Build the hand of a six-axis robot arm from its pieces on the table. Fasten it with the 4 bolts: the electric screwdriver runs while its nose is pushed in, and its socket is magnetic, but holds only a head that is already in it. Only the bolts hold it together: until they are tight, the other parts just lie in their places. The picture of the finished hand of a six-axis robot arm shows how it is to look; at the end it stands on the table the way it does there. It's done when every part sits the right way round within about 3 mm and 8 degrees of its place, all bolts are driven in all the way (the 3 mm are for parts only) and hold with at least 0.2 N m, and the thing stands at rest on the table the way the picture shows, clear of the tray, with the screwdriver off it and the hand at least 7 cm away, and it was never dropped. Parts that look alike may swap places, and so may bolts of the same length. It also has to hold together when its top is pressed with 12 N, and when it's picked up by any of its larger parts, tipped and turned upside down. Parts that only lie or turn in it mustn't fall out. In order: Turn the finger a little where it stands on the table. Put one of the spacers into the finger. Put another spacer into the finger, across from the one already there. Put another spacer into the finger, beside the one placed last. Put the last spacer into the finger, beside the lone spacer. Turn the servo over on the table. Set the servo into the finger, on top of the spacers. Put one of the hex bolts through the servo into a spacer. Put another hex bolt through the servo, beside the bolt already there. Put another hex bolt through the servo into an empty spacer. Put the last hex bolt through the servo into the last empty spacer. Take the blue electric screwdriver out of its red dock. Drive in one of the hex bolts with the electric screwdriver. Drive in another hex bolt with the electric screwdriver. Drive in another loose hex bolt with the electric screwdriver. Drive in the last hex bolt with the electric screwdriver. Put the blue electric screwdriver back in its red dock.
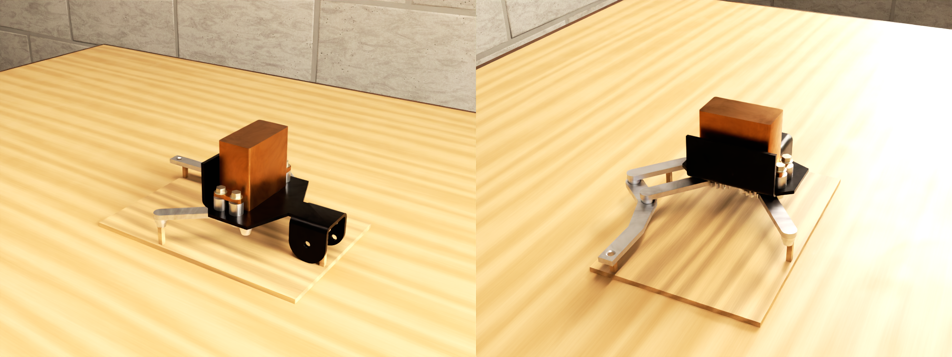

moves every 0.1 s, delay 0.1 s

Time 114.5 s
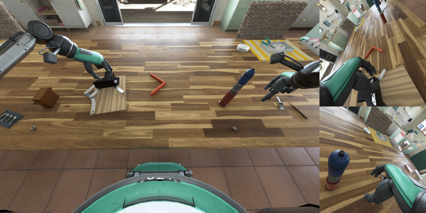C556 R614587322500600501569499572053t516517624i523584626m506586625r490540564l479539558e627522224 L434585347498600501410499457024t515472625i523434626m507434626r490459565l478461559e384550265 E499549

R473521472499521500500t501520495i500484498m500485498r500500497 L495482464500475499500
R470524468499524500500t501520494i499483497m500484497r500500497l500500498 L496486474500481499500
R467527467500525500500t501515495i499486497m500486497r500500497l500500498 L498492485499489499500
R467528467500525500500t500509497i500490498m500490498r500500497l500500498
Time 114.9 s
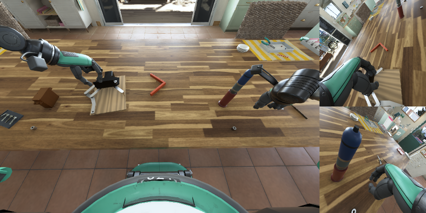C556 R603596310500600501588500547005t517544618i522563623m506566622r490540560l479539555e627525228 L432578334499600501428500431024t515472625i523434626m507434626r490459565l478461559e373538247 E499549

R471530471499522500500t498477507i502509503m501506504r499501505l500500502
R476533475499518500500r500500507
R485531484499512500500r500501505
R493526492i500502500r500500502l500500502
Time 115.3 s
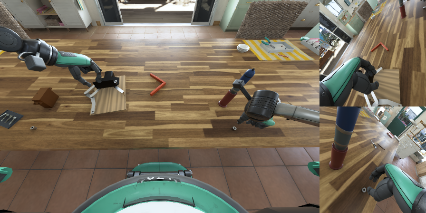C556 R592608298500600501598500521026t515528624i524568625m507568625r490540565l479539556e627533237 L432578333500600500429500429024t515472625i523434626m507434626r490459565l478461559e372537245 E499549

R499515499
R500507500r500500501l500500502
Rl500500502
hold
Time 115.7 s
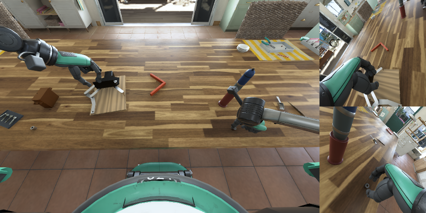C556 R591614298500600500598500518031t515524624i524569625m507569625r490540566l478539558e626537240 L432577333500600500429500430024t515472625i523434626m507434626r490459565l478461559e372537245 E499549

R500499500
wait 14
R500501500
R500507500
R500515500500500501500
R500518500
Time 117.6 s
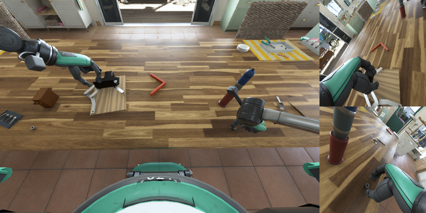C556 R591615298500600500598500518031t515524624i524569625m507569625r490540566l478539559e626538241 L432577333500600500429500430024t515472625i523434626m507434626r490459565l478461559e372537245 E499549

R500516500
R500509500
R500503500
hold
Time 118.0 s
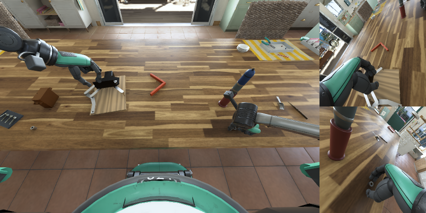C556 R591621298499600500598501518031t515524624i524569625m507569625r490540566l478539559e626540242 L432578333500600500429500430024t515472625i523434626m507434626r490459565l478461559e372537245 E499549

Rt500502500i500498500m500498500
Rt500505500i500496500m500495500
Ri500496500
Rt500504500i500496500m500495500
Rt500504500i500496500m500495500
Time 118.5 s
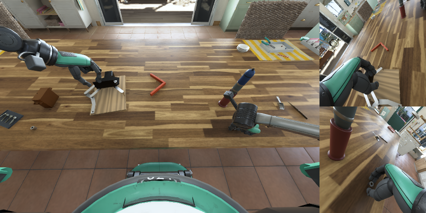C556 R591621298499600500598501518022t515528624i524565625m507565625r490540566l478539559e626540242 L432578333500600500429500430024t515472625i523434626m507434626r490459565l478461559e372537245 E499549

Rt500504500i500496500m500495500
Rt500504500i500495500m500495500
Rt500504500i500495500m500496500
Rt499500500i500498500m500499500
